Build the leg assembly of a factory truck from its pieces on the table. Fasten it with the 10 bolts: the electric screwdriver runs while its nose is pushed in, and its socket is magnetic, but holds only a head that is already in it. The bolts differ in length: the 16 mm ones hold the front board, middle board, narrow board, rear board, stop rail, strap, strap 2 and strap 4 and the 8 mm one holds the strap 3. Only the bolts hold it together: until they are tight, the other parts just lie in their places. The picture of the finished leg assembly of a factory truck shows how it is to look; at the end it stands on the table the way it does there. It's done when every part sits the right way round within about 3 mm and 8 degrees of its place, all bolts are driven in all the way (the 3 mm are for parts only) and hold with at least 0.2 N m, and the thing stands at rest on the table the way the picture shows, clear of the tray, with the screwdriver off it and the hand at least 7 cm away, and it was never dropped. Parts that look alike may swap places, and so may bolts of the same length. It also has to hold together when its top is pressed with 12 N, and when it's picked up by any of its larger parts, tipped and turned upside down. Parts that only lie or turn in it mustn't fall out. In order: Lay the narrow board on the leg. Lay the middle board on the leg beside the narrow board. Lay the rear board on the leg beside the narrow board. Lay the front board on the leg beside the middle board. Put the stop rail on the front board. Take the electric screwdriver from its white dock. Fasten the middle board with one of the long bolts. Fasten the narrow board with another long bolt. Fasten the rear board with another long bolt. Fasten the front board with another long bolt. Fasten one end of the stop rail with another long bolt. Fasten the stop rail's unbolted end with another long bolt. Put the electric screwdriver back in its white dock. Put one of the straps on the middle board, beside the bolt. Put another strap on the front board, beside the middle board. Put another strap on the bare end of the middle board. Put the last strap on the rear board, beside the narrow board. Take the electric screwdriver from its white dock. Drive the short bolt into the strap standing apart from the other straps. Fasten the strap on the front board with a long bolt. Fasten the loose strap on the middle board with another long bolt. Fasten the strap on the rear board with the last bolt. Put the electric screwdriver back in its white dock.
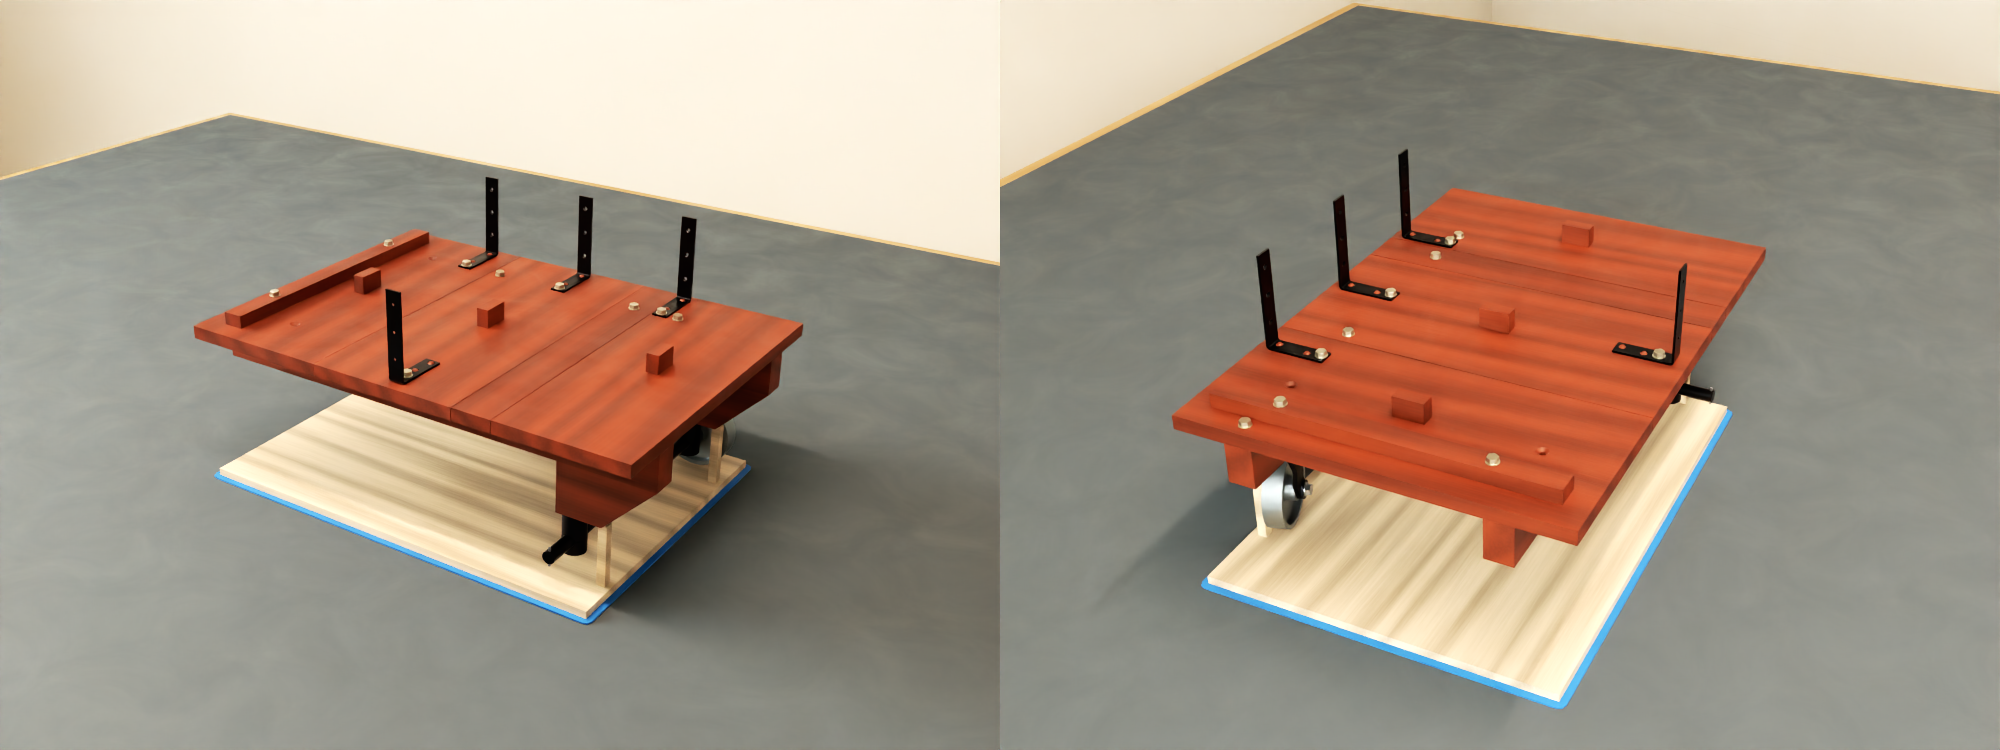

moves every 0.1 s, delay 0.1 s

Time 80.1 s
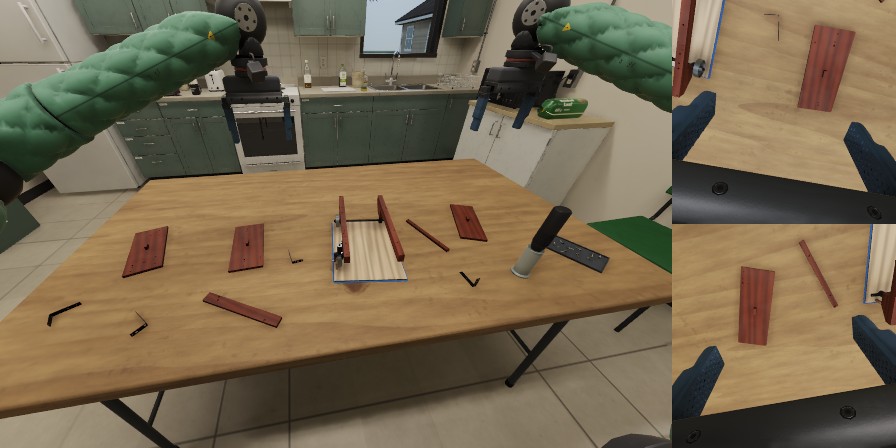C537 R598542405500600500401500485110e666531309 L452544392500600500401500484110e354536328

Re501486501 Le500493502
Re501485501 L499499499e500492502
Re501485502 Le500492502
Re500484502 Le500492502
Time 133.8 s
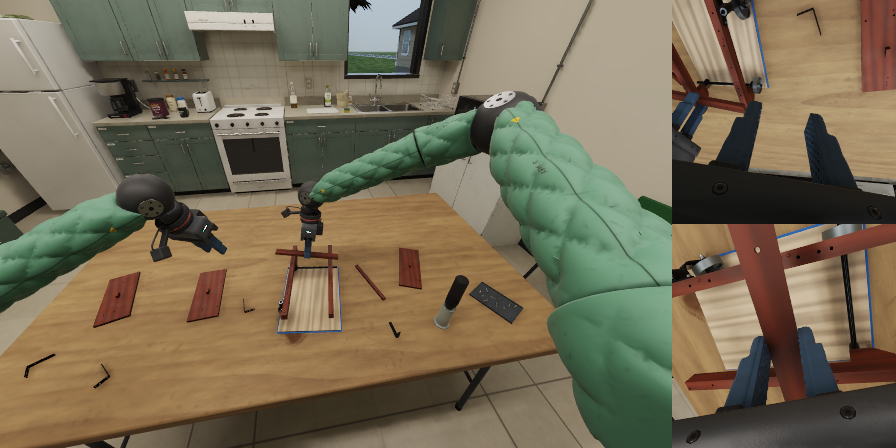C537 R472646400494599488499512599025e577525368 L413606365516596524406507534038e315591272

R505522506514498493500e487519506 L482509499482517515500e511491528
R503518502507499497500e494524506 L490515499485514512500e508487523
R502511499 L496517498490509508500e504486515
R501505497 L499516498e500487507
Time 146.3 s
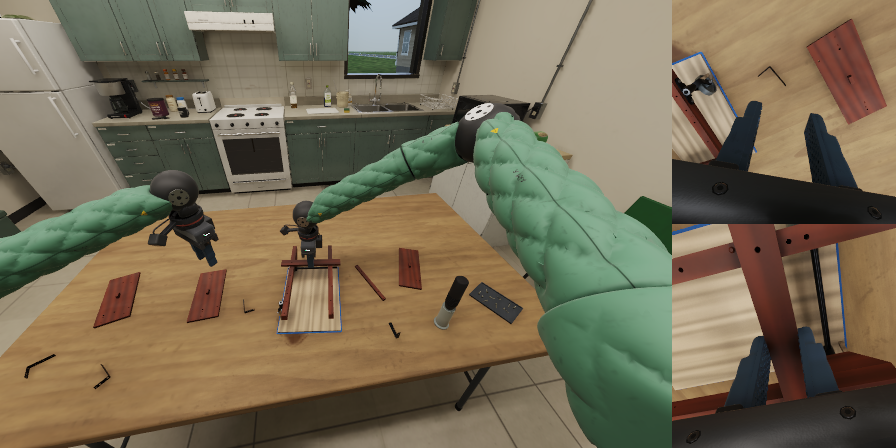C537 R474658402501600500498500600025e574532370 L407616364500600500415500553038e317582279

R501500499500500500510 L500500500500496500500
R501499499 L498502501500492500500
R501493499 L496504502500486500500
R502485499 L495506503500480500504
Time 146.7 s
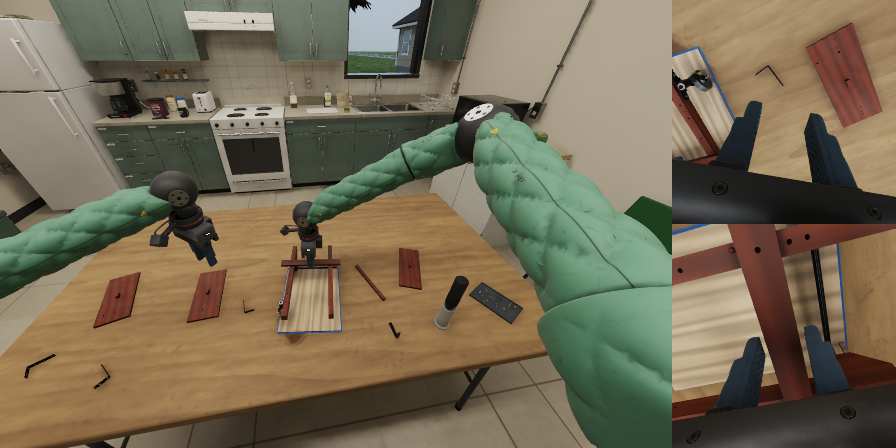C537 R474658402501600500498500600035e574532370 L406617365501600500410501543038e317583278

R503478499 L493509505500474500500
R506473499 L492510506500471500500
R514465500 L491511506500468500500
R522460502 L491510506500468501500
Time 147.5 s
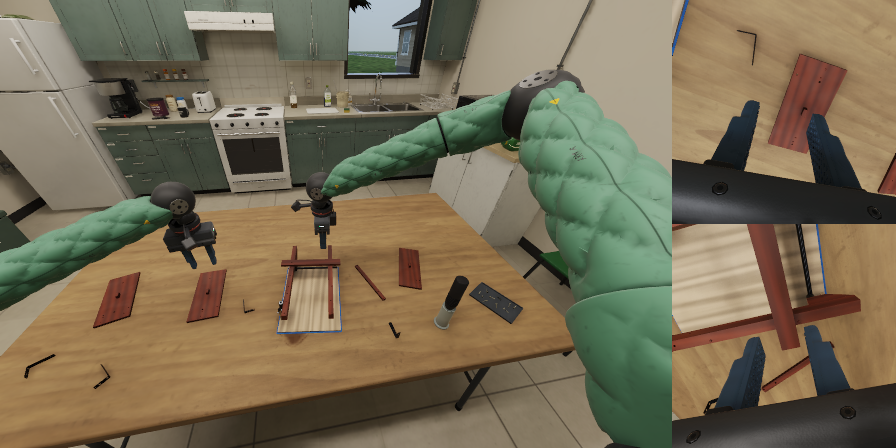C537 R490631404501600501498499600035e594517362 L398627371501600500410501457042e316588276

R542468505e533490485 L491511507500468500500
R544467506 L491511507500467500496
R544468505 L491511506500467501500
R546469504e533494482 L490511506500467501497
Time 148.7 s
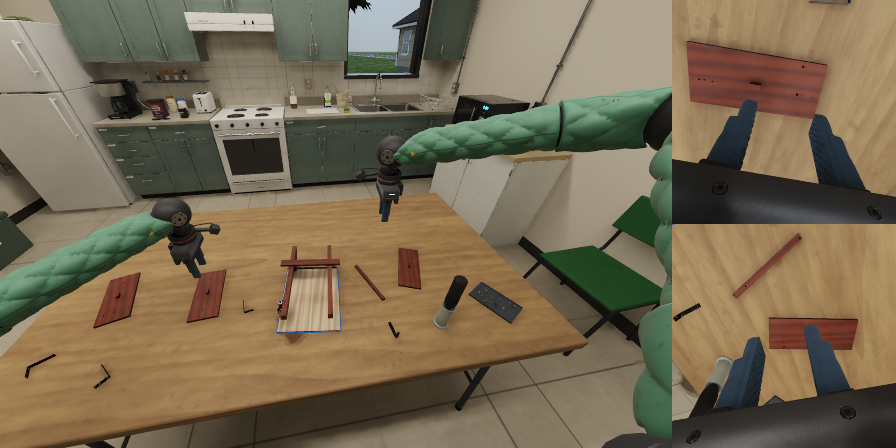C537 R537614410501600500498500600035e635519341 L385643380500600500528500404046e317598274

R499508499 L491513506500468500500
L491511505500468500500
L492511505500468501500
L492511505501468501500
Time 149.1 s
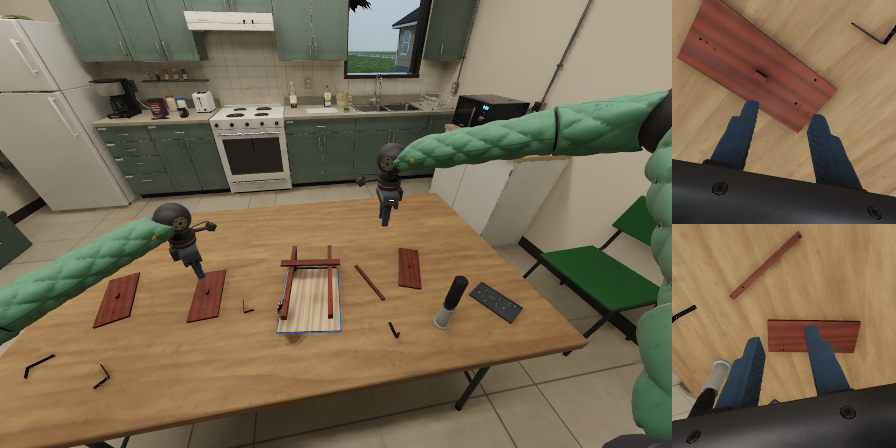C537 R537616409501600500498500600035e635519341 L382649383500600500568500427043e319601273

L492513505501467501500
L492514505500467500504
L493513505500468500500
R501499499 L494513504500469500500
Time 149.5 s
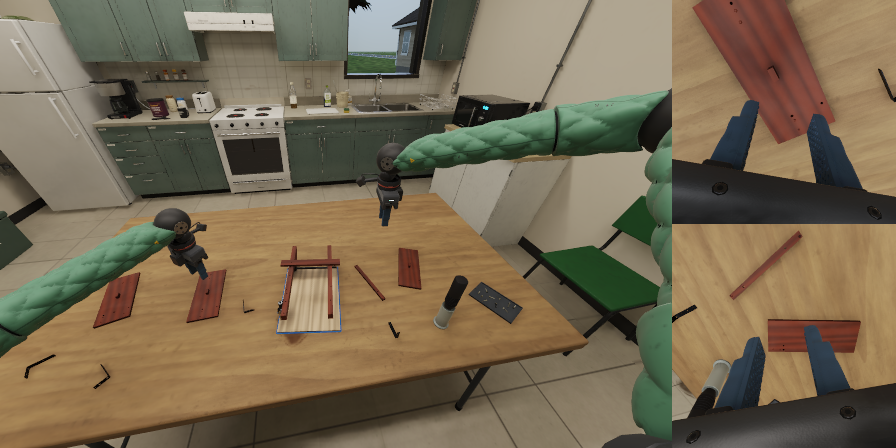C537 R536616410501600500498500600035e635519341 L378655385500600500594500467047e321606272

L494514503500469500500
L495514504500469501500
L497513502500472501500
L499512501500478500500
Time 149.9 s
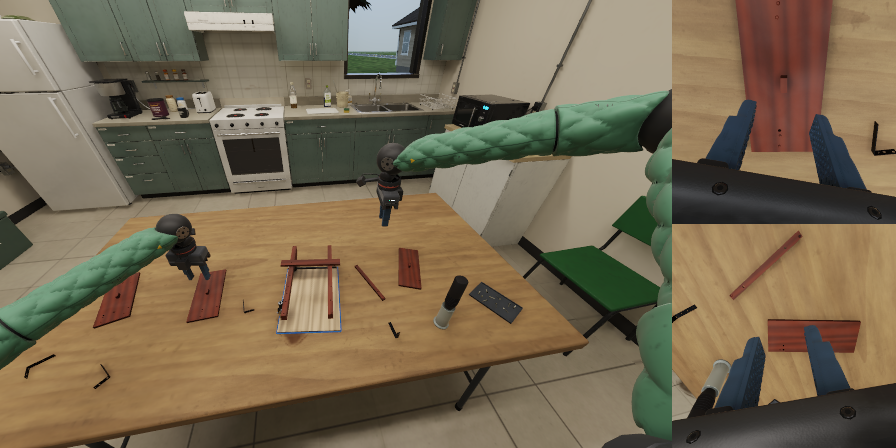C537 R537616410501600500498500600035e635519341 L376661387500600499600500510047e323610272

L500512500501486500503
L500512499500493500500
L500507498
L500501499500500500494
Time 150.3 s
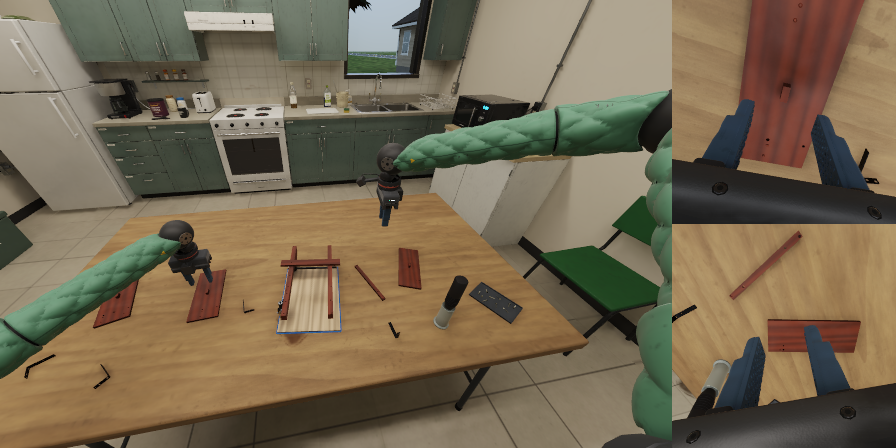C537 R537616410501600500498500600035e635519341 L376666387500600499597500523050e324613272

hold
hold
hold
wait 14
Le503499507
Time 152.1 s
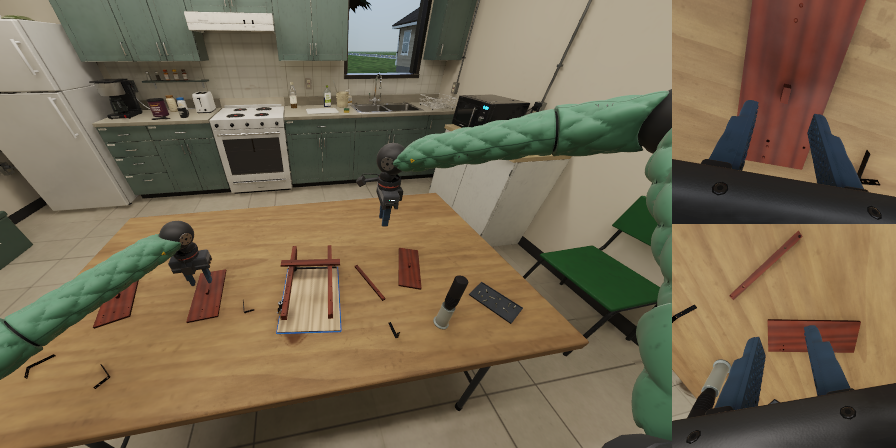C537 R537616410501600500498500600035e635519341 L376666387500600500597500523044e323613271

L501498500e499490509
Le496482510
Le495479511
Le495478511
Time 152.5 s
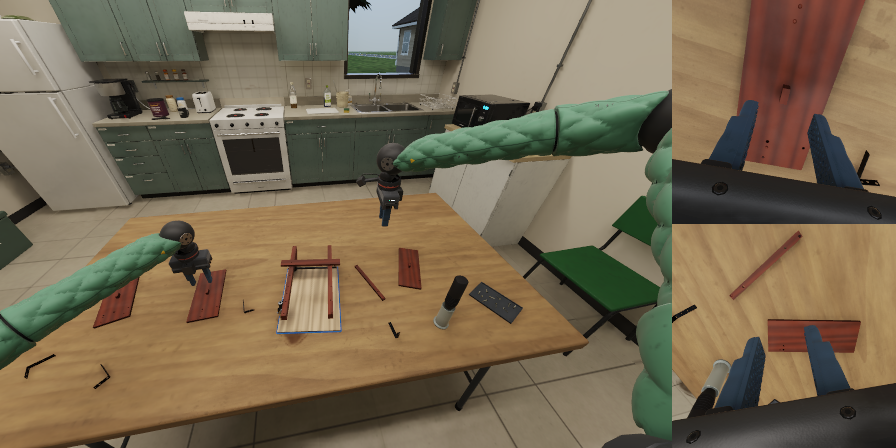C537 R537616410501600500498500600035e635519341 L376666387500600500597500523044e321605273

Le496478511
Le497479511
Le498479511
Le498479512
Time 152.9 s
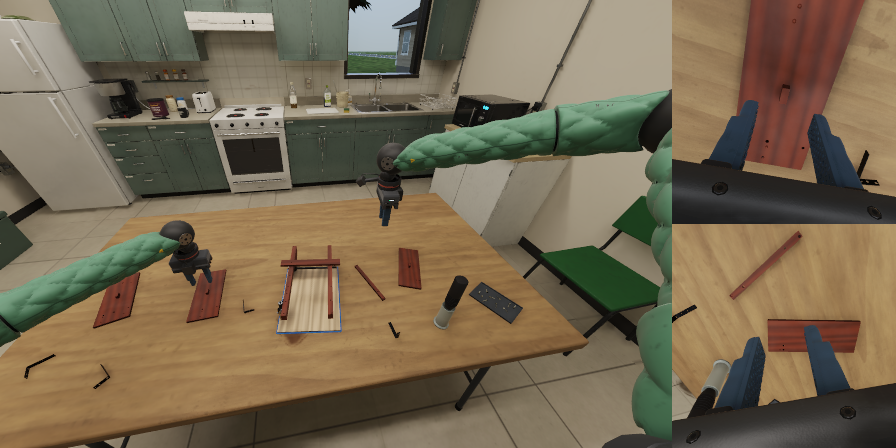C537 R537616410501600500498500600035e635519341 L376666387500600500597500523044e318595275

Le499480512
Le500481512
Le501480512
Le501479513
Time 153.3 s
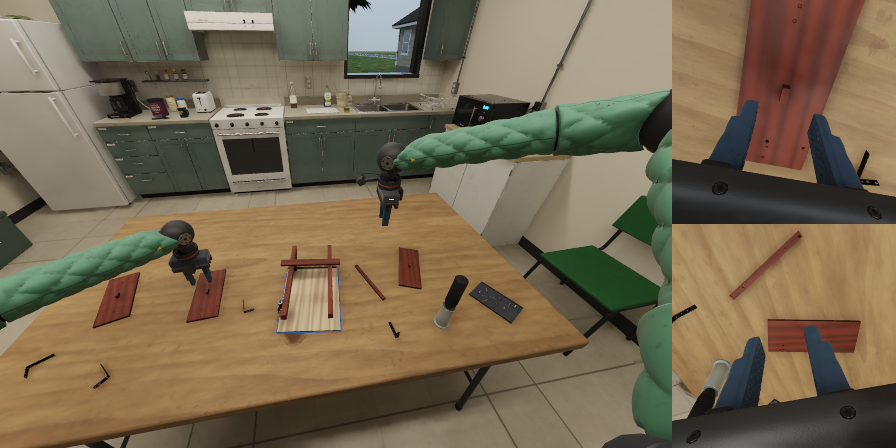C537 R537616410501600500498500600035e635519341 L376666387500600500597500523044e316585278

Le502480513
Le503480513
Le503480514
Le504480515
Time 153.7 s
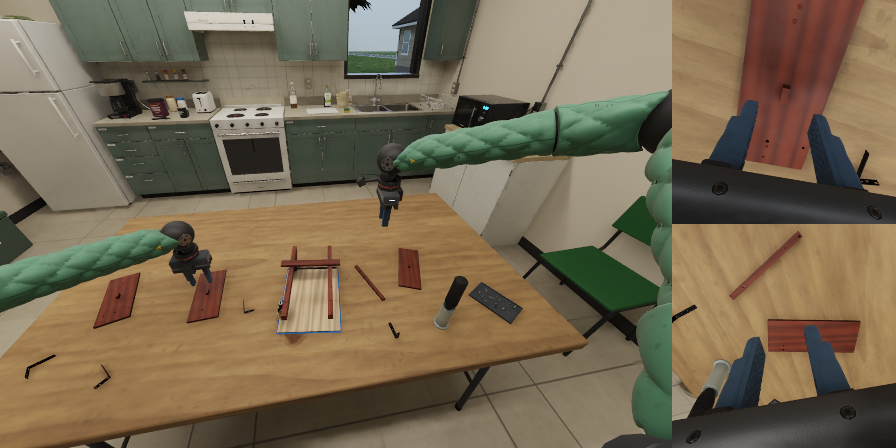C537 R537616410501600500498500600035e635519341 L376667387500600500597500523044e316576281

Le504481514
Le505479515
L501499498e506481515
Le507480516
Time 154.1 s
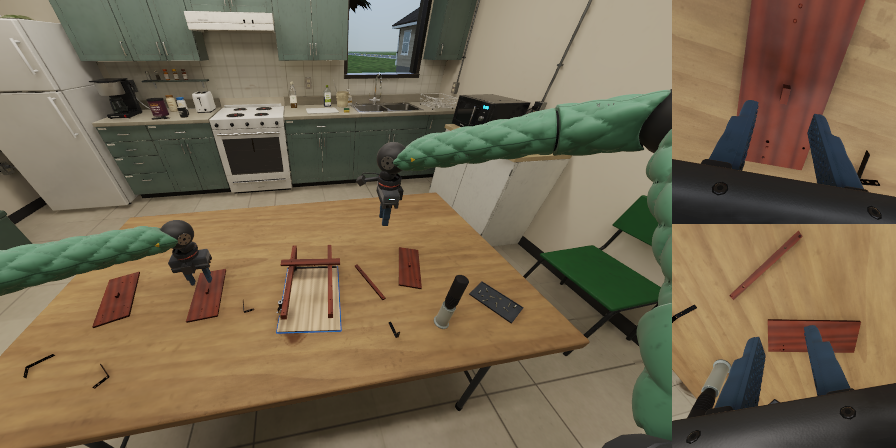C537 R537616409501600500498500600035e635518341 L376666387500600500597500523044e316566284

Le507484514
hold
hold
hold
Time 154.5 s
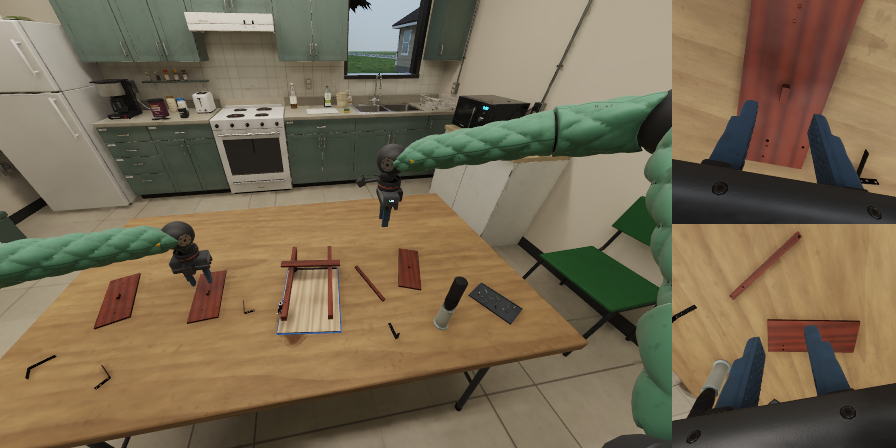C537 R537617409501600500498500600035e635519341 L376667387500600500597500523044e317562286

hold
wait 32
L500499499500500501495
L500503499
L501509499500500500488
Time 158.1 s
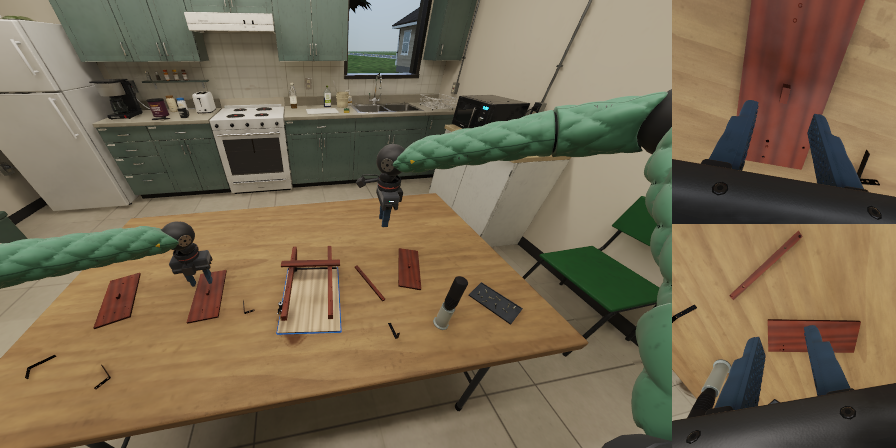C537 R537617409501600500498500600035e635519341 L376667387499600500597501523044e317563286

L501516499
L501521500501500500495
L501522499
L500519499500500500497
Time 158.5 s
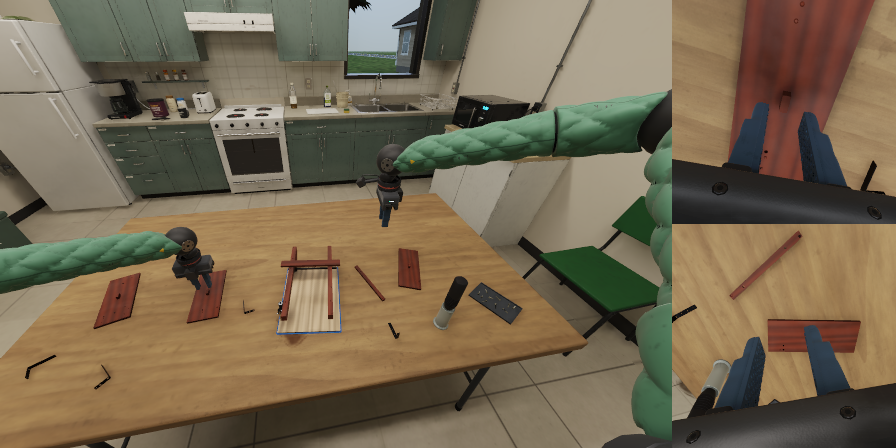C537 R537617409501600500498500600035e635519341 L376675387500600500597500523027e318567288

L500513499
L501510499
hold
L501501499
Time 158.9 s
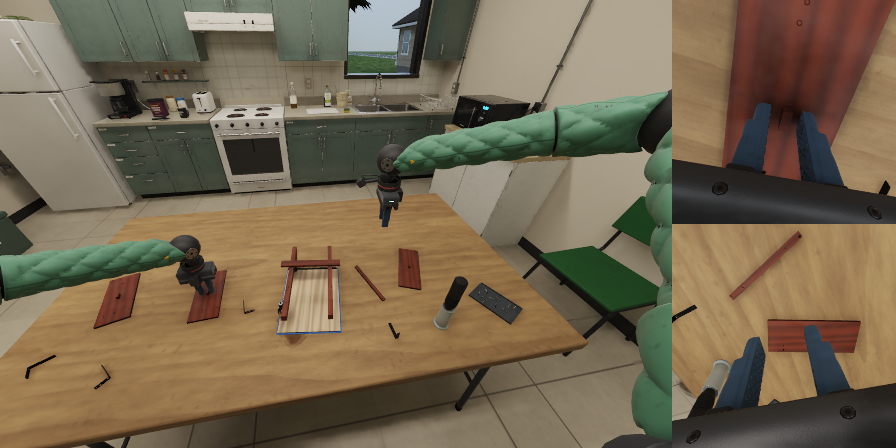C537 R537617409501600500498500600035e635519341 L376681387500600499597500523024e319569289

L500498499501499500476
Le504500508
L500498500
L501498500
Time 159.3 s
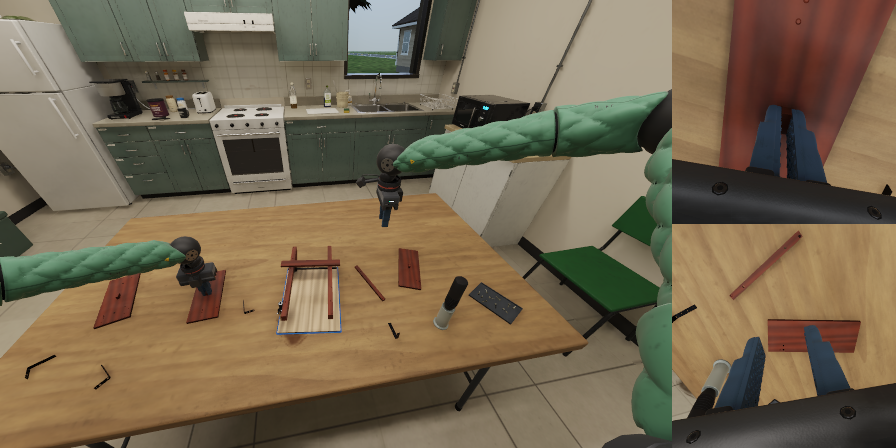C537 R537616409501600500498500600035e635519341 L376680387500600500597500524007e319567289

hold
hold
hold
hold
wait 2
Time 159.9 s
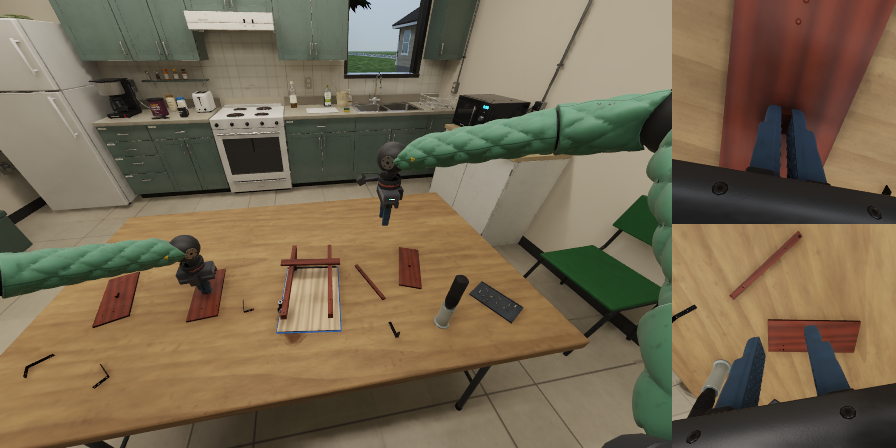C537 R537615409501600500498500600035e635518340 L376680387500600500597500523007e319567289

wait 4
L501495499
L501489499
L501481499500502500500
L503473499500506500500
L511467499500512500500
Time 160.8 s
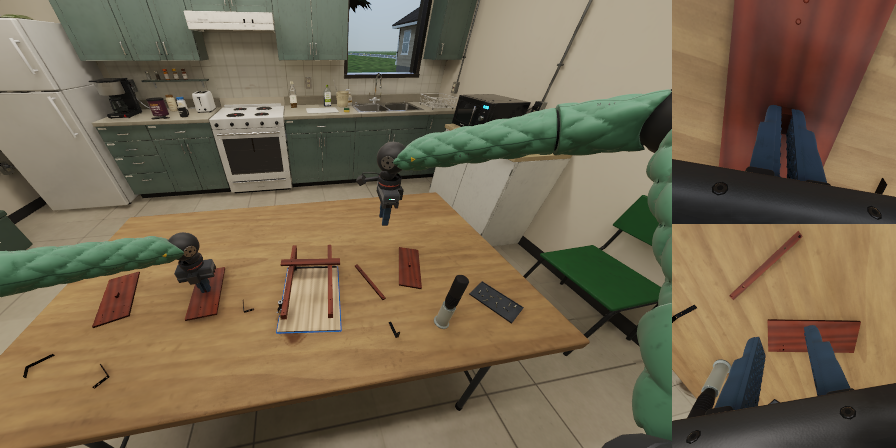C537 R537615409501600500498500600035e635518340 L376675387500600500598500521007e318564287

L522461499500518500500
L534461499500522500500
L542465499500524500500e513487522
L547470499500525500500
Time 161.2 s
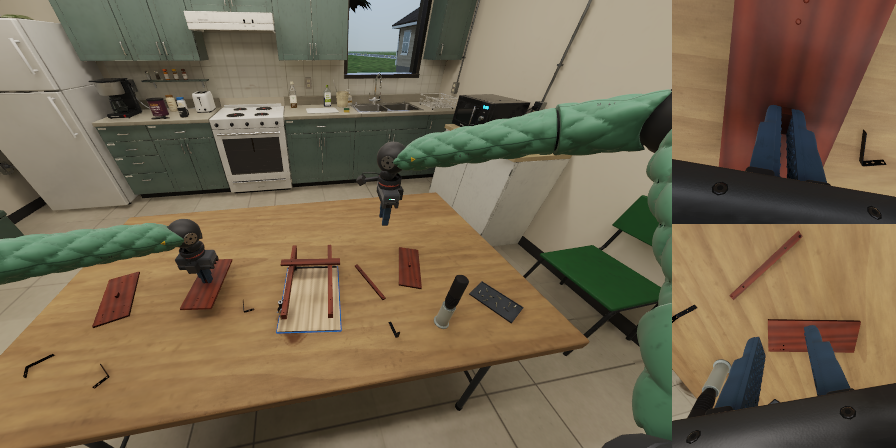C537 R537615409501600500498500600035e635518341 L386661387500600501600500495007e319559290

L550473499500525500500
L550477498500524500500
L550478499500524500500e522493531
L551479499500524500500
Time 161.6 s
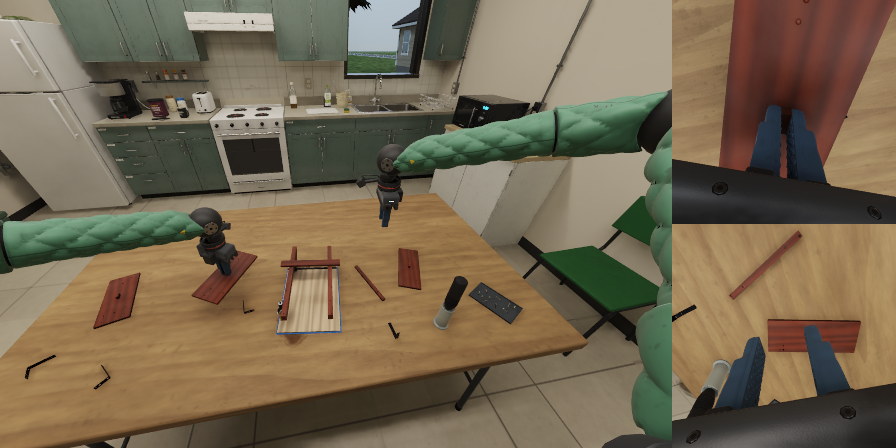C537 R537617409501600500498500600035e634519341 L407652386500600501592500460007e325556300

L552480499500524500500
L552483498500524500500
L553483499500524500500e530495534
Re494507504 L553484498500524500500
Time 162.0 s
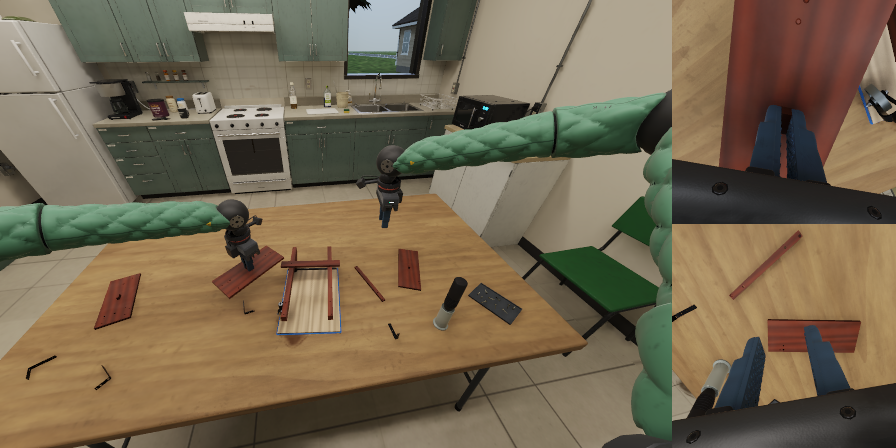C537 R537618409501600500498500600035e634519341 L428646386500600501572501431007e335553312

L553486498500524499500e533497533
Re494508504 L554490497500525499500
L554488499500524499500e538496533
L554499497500524500500
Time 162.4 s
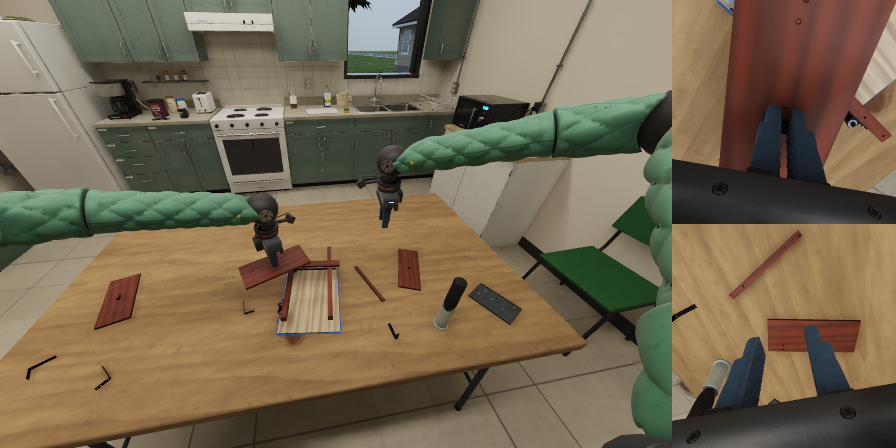C537 R536617409501600500498500600035e634520340 L450640386500600501544501410007e348551324

L552501500501524500500
L544515498500523500500
L527525499500519499500
L512528499500512499500
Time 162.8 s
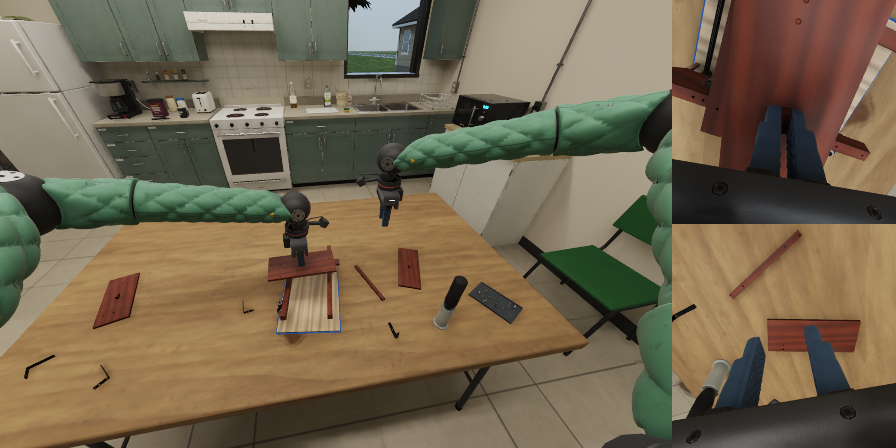C537 R536616409501600500498500600035e633518340 L470643385500600500511500401007e361554333

L503524499500506500500
L499513499e508509505
hold
hold
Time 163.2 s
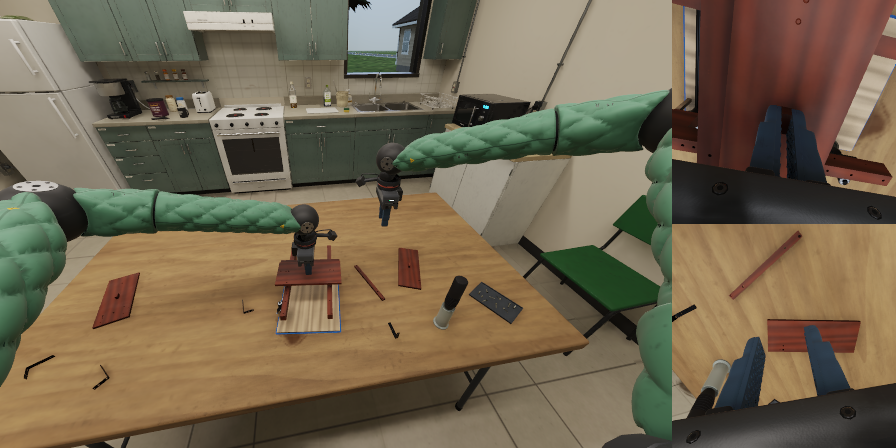C537 R536615409501600500498500600035e634518340 L472651385500600500503500400007e363556335

L500497499
hold
hold
hold
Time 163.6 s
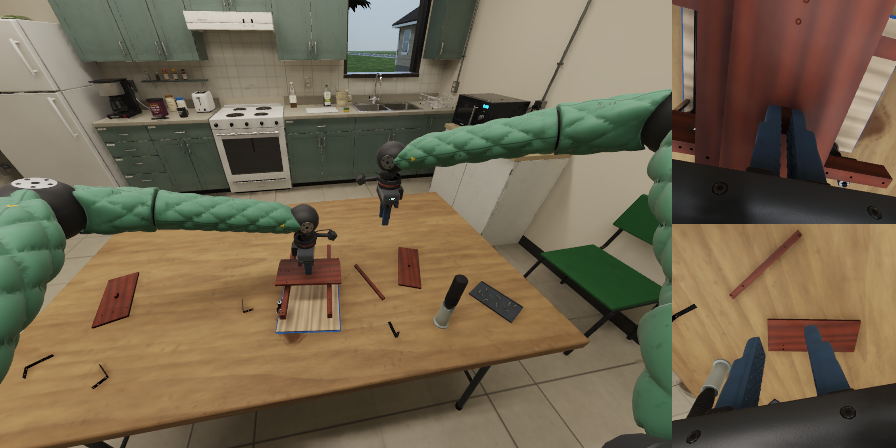C537 R536615409501600500498500600035e634518340 L472651385500600500503500400007e363556335

hold
hold
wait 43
L499499499
L499502499
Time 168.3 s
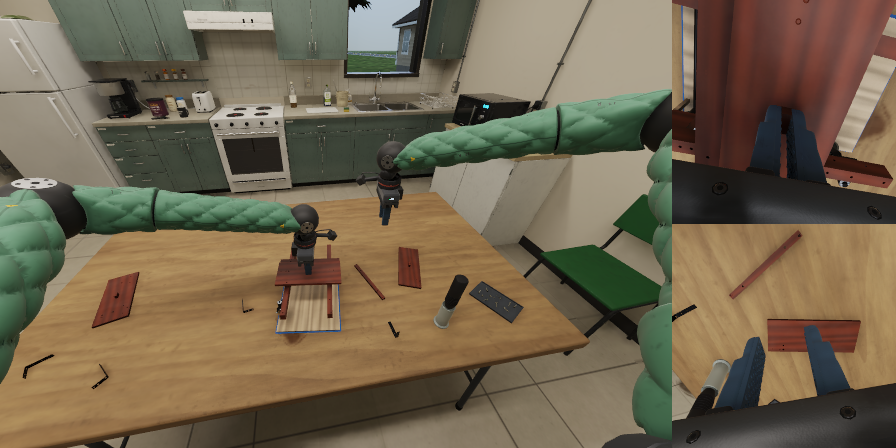C537 R536615409501600500498500600035e634518340 L472651385500600500503500400007e363556335

L498503499
L499503500
L499502500
L499501499
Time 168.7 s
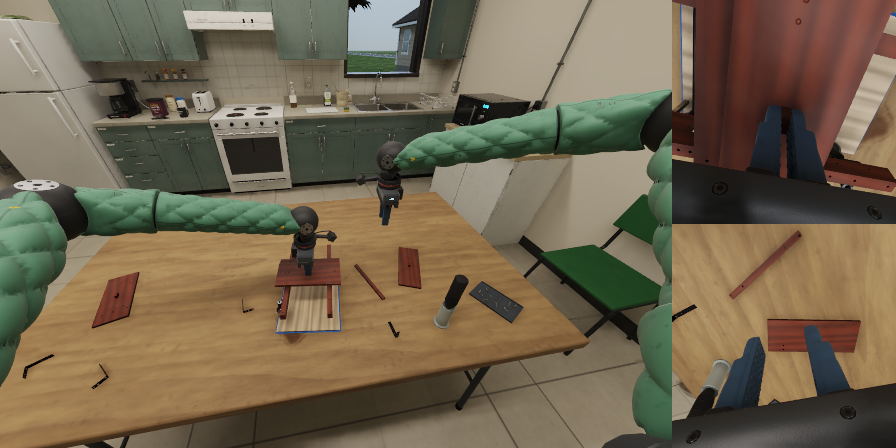C537 R536615409501600500498500600035e634518340 L472653386500600500503500400007e363557335

L499501499
hold
L500501499
L500501499
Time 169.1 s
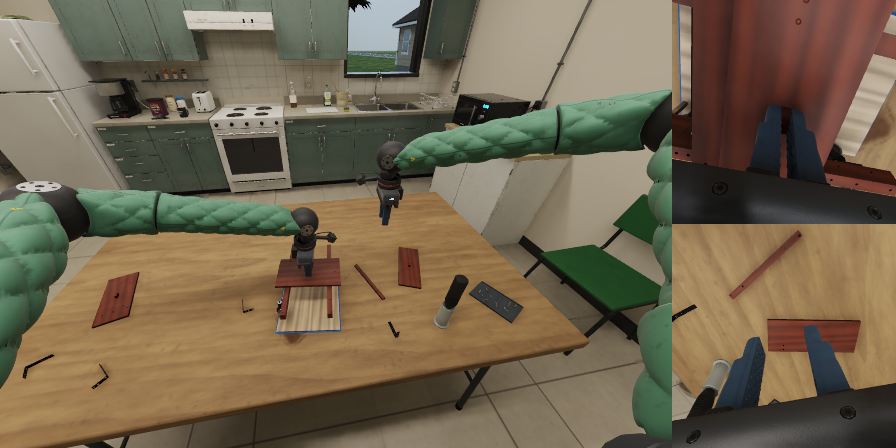C537 R536615409501600500498500600035e634518340 L472654386500600500503500400007e364558335

L499502498
hold
hold
L500500499
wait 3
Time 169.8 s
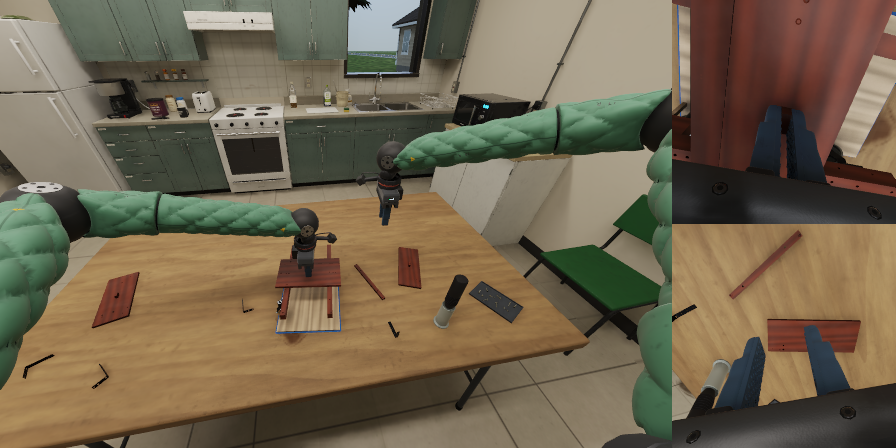C537 R536615409501600500498500600035e634518340 L472655386500600500503500400007e364558335

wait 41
R501500499500498500500 L499501499500500500514
R505504501500495500500 L499501499500500500510
R511510502500490500500e500509504 L499497499
R518518504500484500500 L500490499
R524524505500478500505e509526501 L499481499
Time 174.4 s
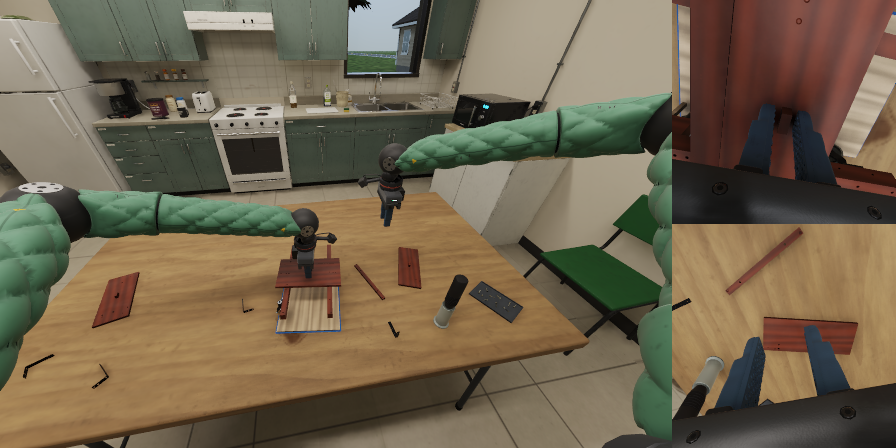C537 R540619410501600500488500599035e636521340 L472655386500600500503500400017e364558335

R530531507500472500500e514539499 L496473498
R534534508500469500503 L488467496
R535536509500468500500 L475463494
R533536508500468500500 L463465493
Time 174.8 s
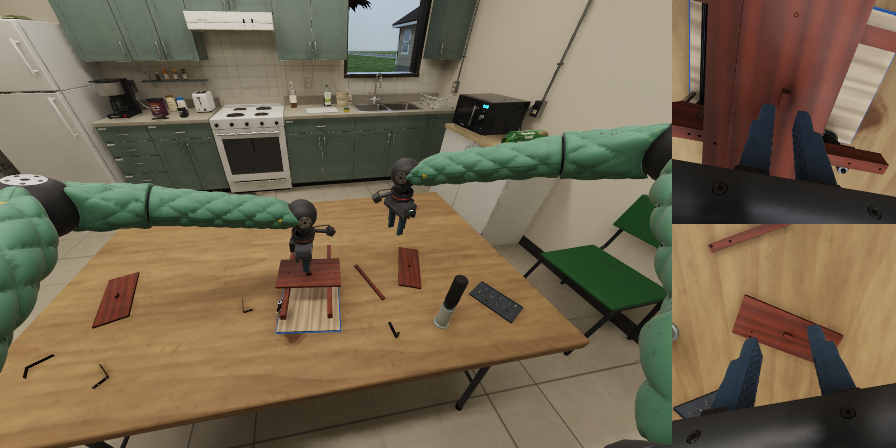C537 R552633414500600500450500587038e643534336 L469643385500600500503500400017e357551331

R532538508500467500500e504523501 L454468492e467485475
R531539507501467500504 L450473491
R530539508501468500500 L448478490500500500500
R527539506500470500503 L446483490e466495467
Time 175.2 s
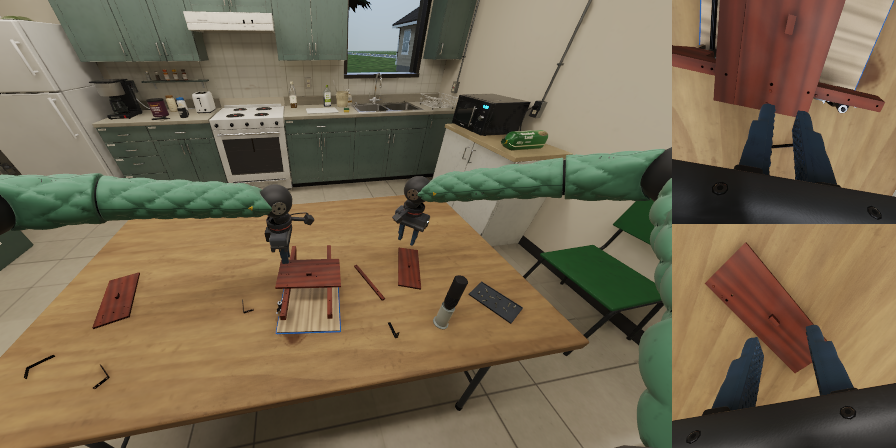C537 R566650418500600500416500554042e648543334 L450632382500600501503501400017e342545318

R518535505500474500500e493518508 L446485491
R511530502500481500500 L444486491
R504520501501490500500 L443487491
R501513499501497500500 L445494490
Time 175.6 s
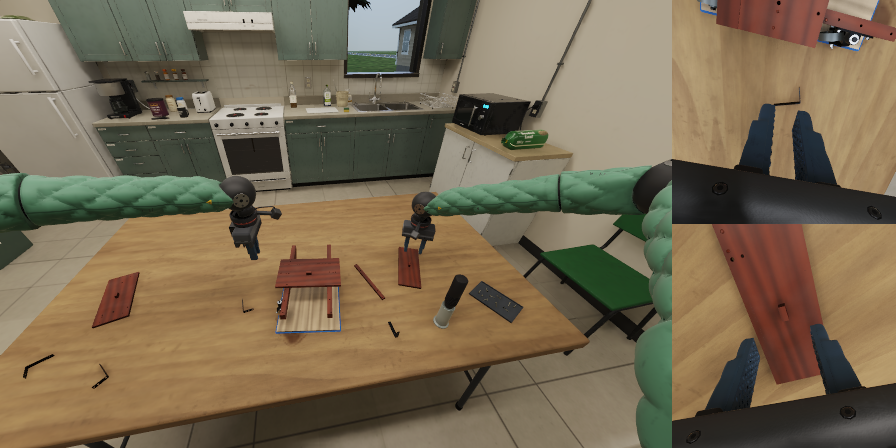C537 R573664420499600500403500524045e647548335 L427625379500600501503501400017e327543302

R499504499 L447501490e477505468
L453512491
L469524494
L483529497
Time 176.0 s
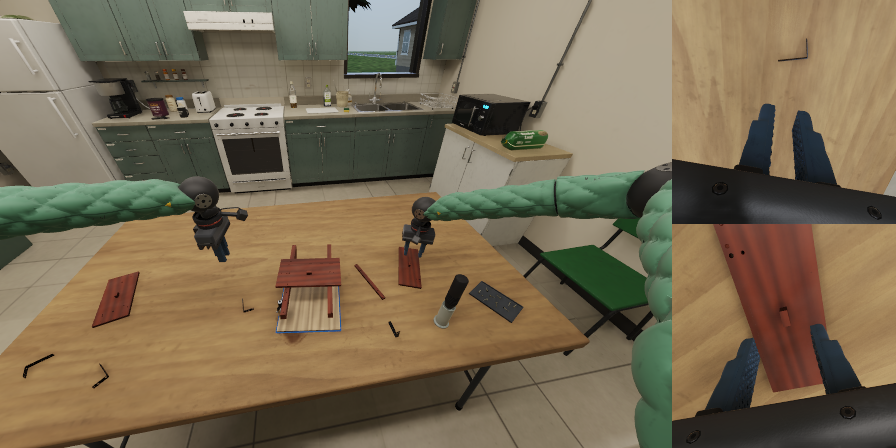C537 R574665420499600500403499523045e648549336 L407627376500600501503501400017e318545289

L494524499e503510506
Re492500508 L499515499
L501505499e504504507
Re492500508
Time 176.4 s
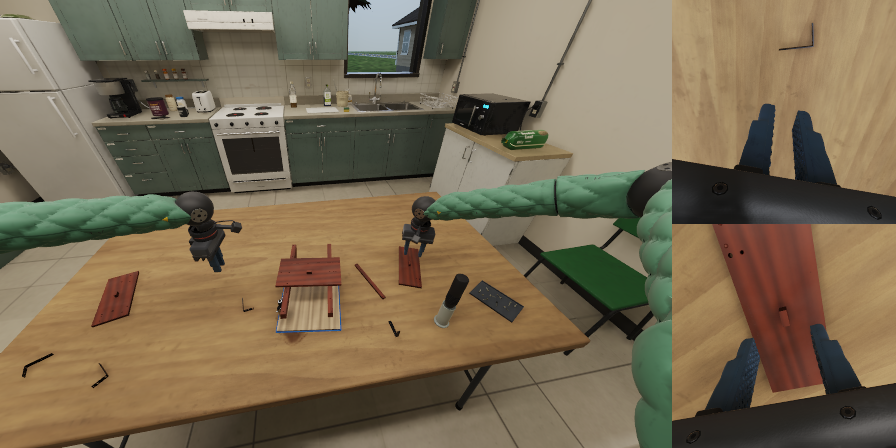C537 R573666420499600500403499523045e647549336 L405638376500600500503500400017e318547289

Le502507505
Re491498508
Le503506505
hold
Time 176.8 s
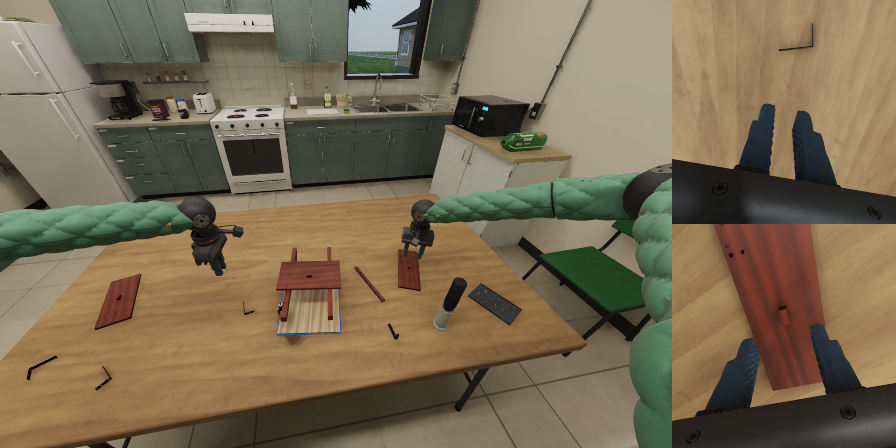C537 R573667420499600500403499523045e647550336 L405638376500600501503501400017e318550290

hold
hold
hold
hold
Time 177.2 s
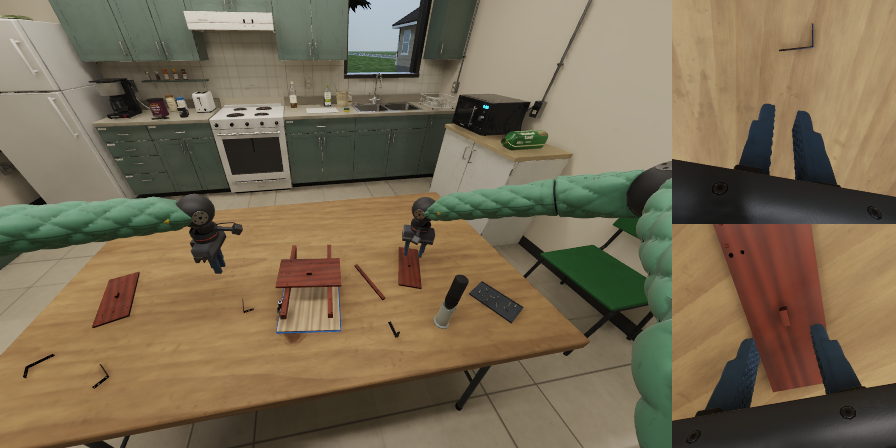C537 R573666420499600500403499523045e647548336 L405637376500600501503501400017e318548290

hold
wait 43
R500501499500499500494
R499507498
R499514498500500500492
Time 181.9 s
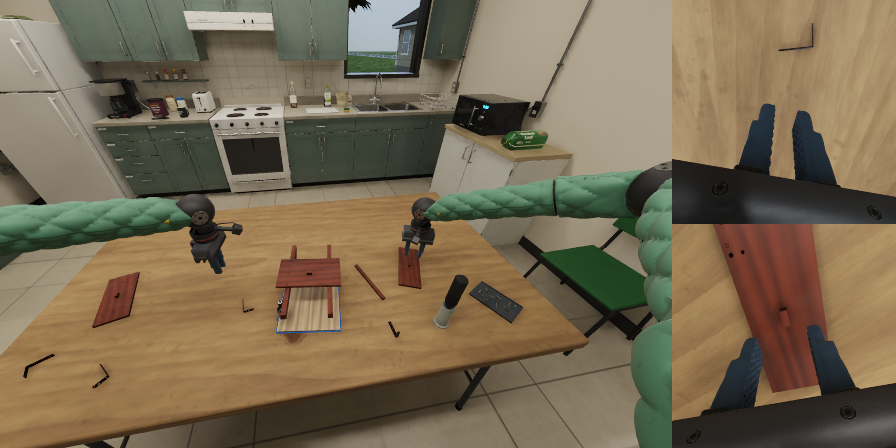C537 R573667420499600500403499522039e647549336 L405637376500600501503501400017e318548290

R499520499
R500522499500500500495
R500520499
R499517498500500500497 L500499498
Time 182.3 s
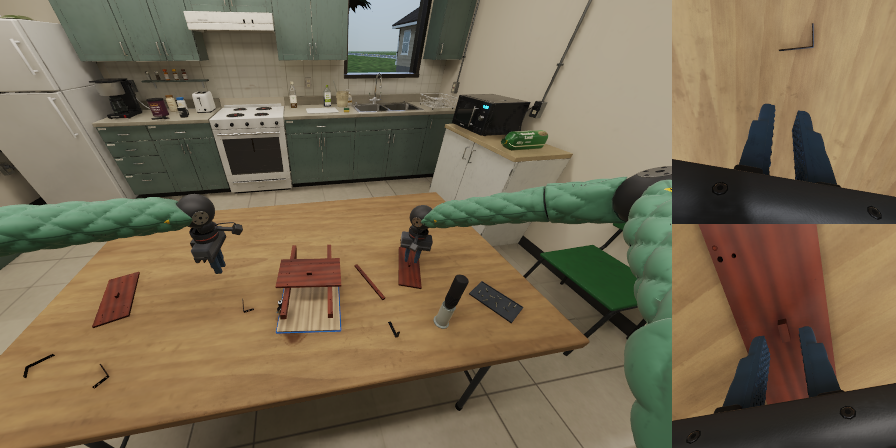C537 R573677420499600500403499523027e645554338 L405637376500600500503500400017e318548290

R499512499
R500507499
Re494509505
hold
